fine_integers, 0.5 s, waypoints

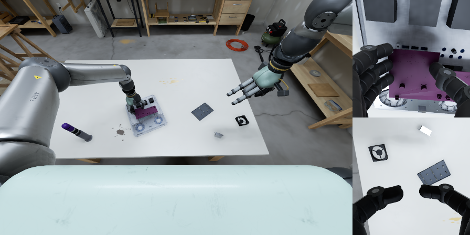R 459 -336 357, 0 0 -100, -18 98 0, 18, tips 0 -19 129, 23 99 132, 0 17 130, -23 103 129. L 593 275 59, -6 1 -100, 43 -90 -3, 47, tips 0 33 145, 23 -32 147, 0 -32 147, -23 -31 147. Base. Head 0 60. Camera 122 -1 762, 50 0 -87, 0 -100 0
45856,-33566,35700,2832,-31262,3,1817,0,-1872,12885,2303,9916,13222,0,1716,13028,-2303,10261,12921,59334,27460,5894,-30468,-6813,853,4744,0,3319,14487,2303,-3179,14669,0,-3195,14685,-2303,-3062,14690,0,0,0,-15,10488

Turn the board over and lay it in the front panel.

45872,-33624,35673,2833,-31260,-5,1819,0,-1902,12888,2303,10265,12890,0,1812,13035,-2303,10254,12928,59315,27073,4118,-30404,-6832,1832,3269,0,1947,14182,2303,-2416,14547,0,-2415,14559,-2303,-2412,14552,-7,-3,0,-15,10488
